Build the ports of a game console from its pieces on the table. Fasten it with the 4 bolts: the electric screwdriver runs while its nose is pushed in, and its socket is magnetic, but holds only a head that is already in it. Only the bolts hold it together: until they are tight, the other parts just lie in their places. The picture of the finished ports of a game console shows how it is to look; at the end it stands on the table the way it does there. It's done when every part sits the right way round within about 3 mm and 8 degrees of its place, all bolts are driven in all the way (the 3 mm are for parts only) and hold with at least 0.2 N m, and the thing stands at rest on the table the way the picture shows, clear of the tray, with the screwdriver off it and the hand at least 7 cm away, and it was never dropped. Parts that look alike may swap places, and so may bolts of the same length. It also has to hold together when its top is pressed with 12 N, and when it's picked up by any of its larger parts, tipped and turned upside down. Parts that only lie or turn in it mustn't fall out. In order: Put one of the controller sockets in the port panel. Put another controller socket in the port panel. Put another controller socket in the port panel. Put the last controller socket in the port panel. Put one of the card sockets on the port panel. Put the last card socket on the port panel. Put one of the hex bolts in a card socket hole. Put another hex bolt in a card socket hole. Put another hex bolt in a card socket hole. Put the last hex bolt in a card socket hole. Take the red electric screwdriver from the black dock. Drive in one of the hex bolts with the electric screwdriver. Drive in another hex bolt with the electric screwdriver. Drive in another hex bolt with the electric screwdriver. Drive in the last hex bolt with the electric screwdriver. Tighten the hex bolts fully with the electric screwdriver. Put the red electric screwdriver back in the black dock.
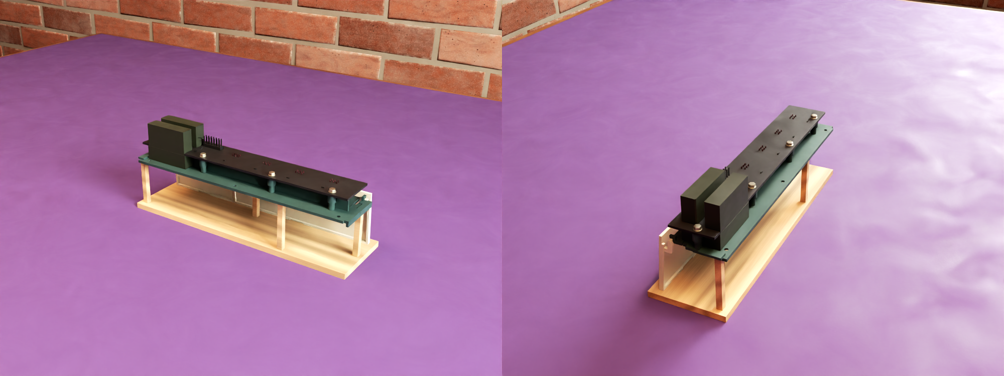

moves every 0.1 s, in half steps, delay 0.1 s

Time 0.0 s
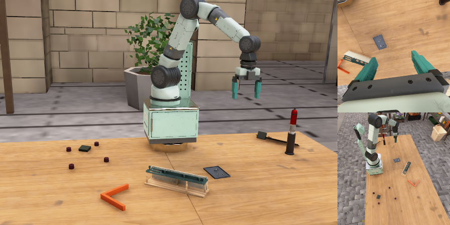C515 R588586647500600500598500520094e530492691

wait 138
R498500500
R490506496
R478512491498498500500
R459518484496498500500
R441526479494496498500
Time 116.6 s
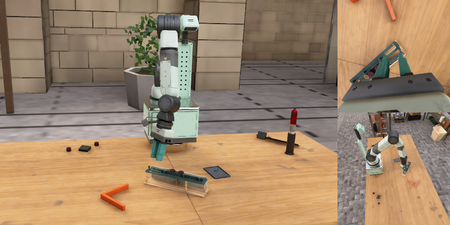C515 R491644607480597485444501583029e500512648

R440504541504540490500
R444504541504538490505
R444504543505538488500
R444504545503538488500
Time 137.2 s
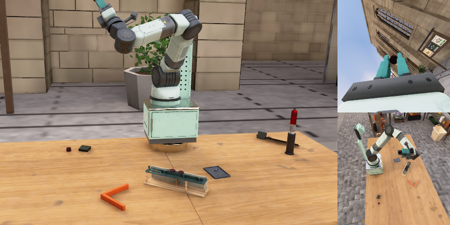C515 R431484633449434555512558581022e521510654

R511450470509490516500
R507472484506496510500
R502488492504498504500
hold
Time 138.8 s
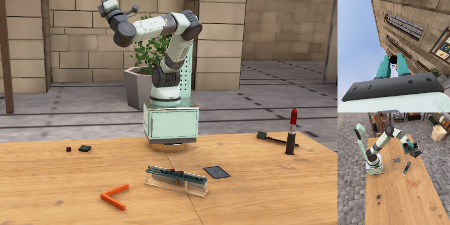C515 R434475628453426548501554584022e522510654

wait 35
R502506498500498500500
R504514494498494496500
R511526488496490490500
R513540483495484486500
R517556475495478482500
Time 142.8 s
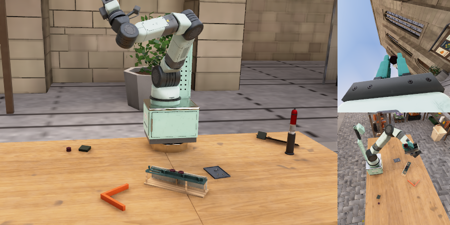C515 R435478627449428547500555584022e523510655

R521566469493474476500
R523570471493474474500
R525572473493472472500
R527574473495472474500
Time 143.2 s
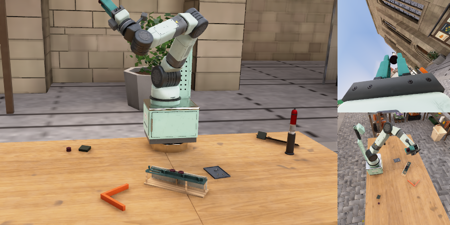C515 R439490621431439540494559581022e529508660

R529576471497472472500
R529578473499472472500
R527578473501472472500
R529578469501472472500
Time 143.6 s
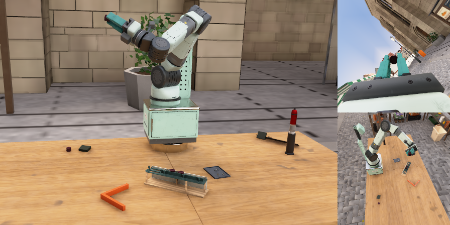C515 R445506615415455525490562578022e533504667

R530576467503472472500
R532574467503472472500
R531574471505472474500
R533574473507470474500
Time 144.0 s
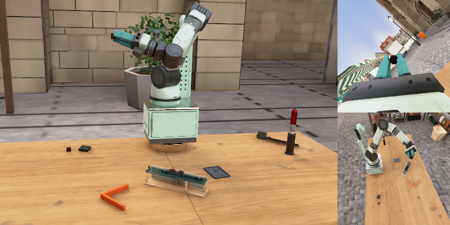C515 R452524608403474504486563576022e534500674

R537576474509470474500
R539576476509472474500
R541578476511472474500
R541576476513472475500
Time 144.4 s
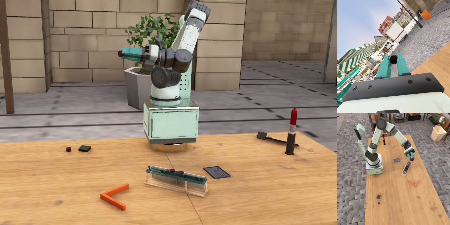C515 R459538603402490485482561577022e533498678

R541572474515472477500
R541572474515472477500
R543572476515472477500
R543570480517472479500
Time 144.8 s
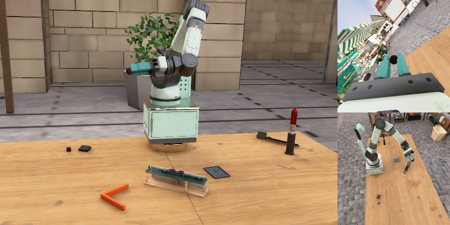C515 R467553598407509465476557578022e532496681

R543572482519472479500
R543572484519472481500
R549576486519470481500
R549578486521470481500
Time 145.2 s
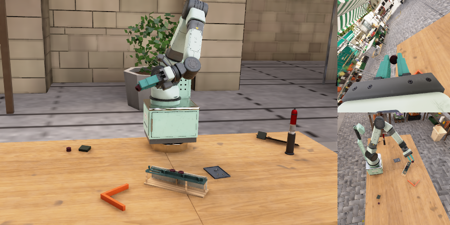C515 R476568594418527450468551580022e530495682

R547576484523472483500
R547576484523472485500
R547572486523472485500
R548572490525470487500
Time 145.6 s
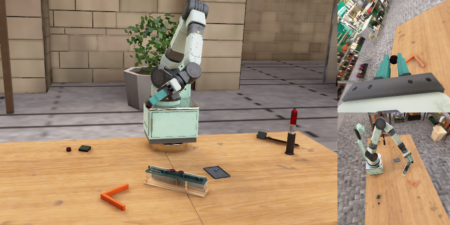C515 R486584591433544440458544579022e531496680

R548572492525470489500
R550574494525472489500
R550574494527472489500
R552576496526472491500e515522471
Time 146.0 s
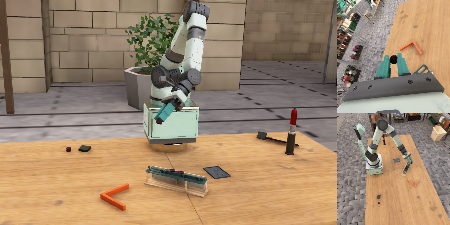C515 R496599589450560437445534576022e532499675

R550572500526472493500
R550572500526472495500
R550572500526470497500
R550574502526470497500
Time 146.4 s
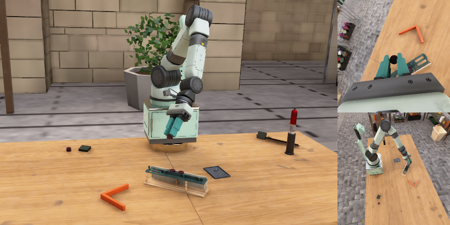C515 R508616589467575442430522568022e535505667

R550570502526472497500
R550570504528472499500
R550568504528472501500
R546566504526472503500
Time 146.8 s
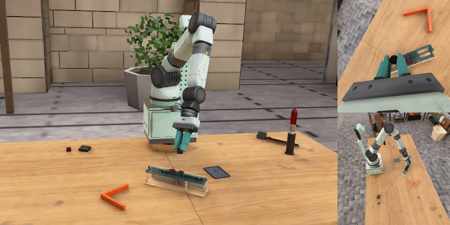C515 R517629589477584451419512557022e540511662

R538558502522476503500
R528544501516482503500
R520530503510488502500
R512516503506494500500
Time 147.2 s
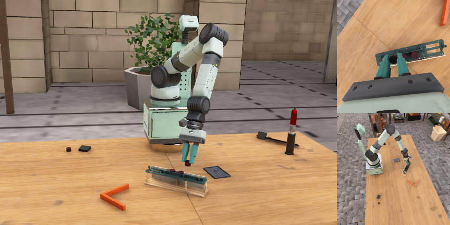C515 R525642590483591462410501543022e552524659

hold
hold
hold
hold
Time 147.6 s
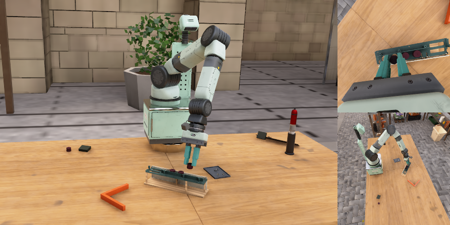C515 R526643590484592464409501541022e553525659

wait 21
R500504500
R500510500
R500520500
R502528498
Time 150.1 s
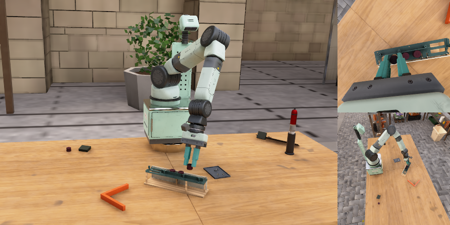C515 R526645590484592464409500541022e552526657

R502532498
R502528500
R500520500
R500516498
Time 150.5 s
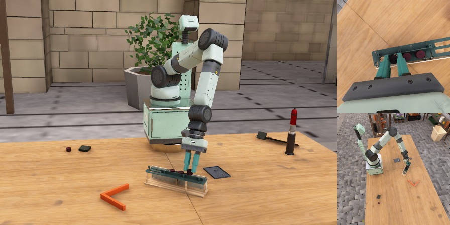C515 R527650590484592464409500541022e550528654

R500512498
R500508498
hold
R500502500
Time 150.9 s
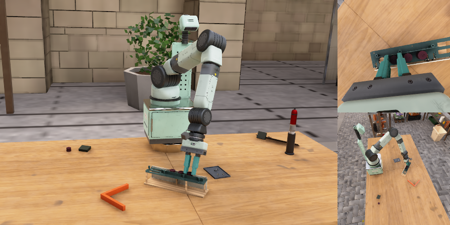C515 R526653590484592463409501541022e548529652

R500502502
R500502504
hold
R498502502
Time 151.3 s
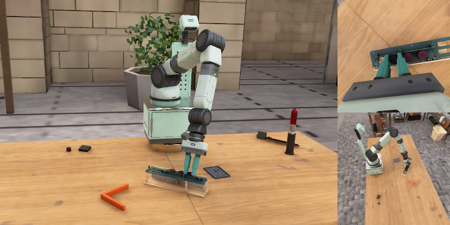C515 R527653590484592463409501541022e547528651

R498502500
R498500498
hold
R500502500
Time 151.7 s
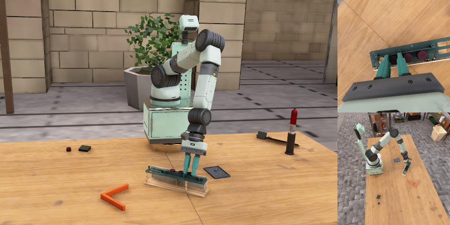C515 R526653590484592463409501541022e546528651

hold
R500504500
hold
R502502500
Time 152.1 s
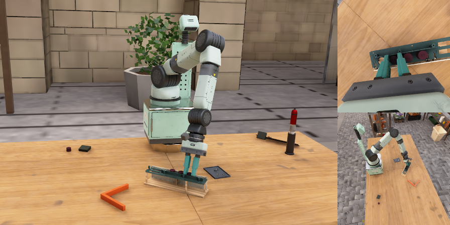C515 R526653590484592463409501541022e546529651

hold
hold
hold
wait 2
R500500500500498500515
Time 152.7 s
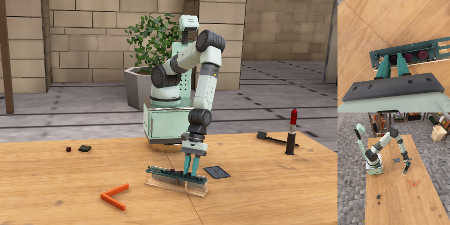C515 R526653590484592463409500541022e547529651

R500500500500498500506
hold
hold
hold
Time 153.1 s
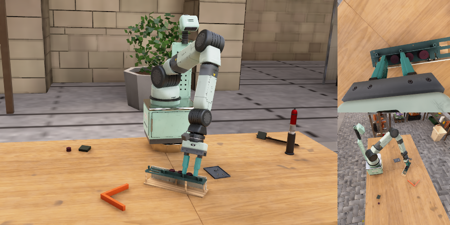C515 R527653590484592463409500541035e546528650

hold
hold
R500496500
R500492500
R500484500
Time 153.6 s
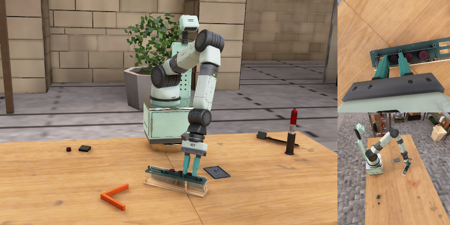C515 R526653590484592463409500541028e546528650

R500476500
R500470500
R500468502
R500472502
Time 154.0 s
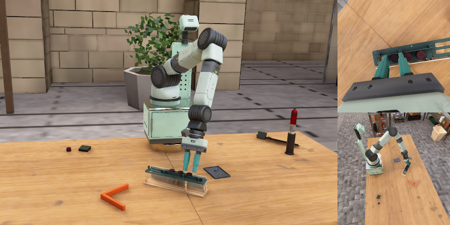C515 R527648590484592463409500540028e551526656

R500480500
R500490500
R498496500
hold
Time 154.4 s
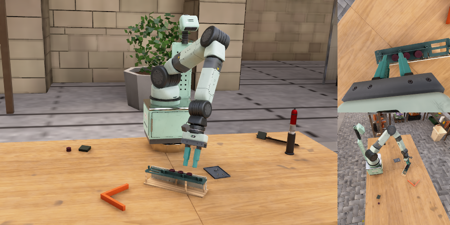C515 R526644590484592463409500541028e552525658

hold
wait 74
R494500502502504500500
R482500505502506498500
R464498508506512496500e480494489
